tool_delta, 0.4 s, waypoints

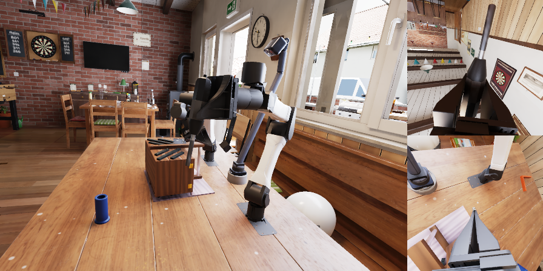R 50 261 904, 49 75 -44, -2 -49 -87, 1. L -13 73 476, -81 -3 -58, 58 -7 -81, 34. Camera 483, 2 24 97, 100 -7 0

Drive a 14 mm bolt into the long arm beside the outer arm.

R465519447478510541499 L480418473531490502489
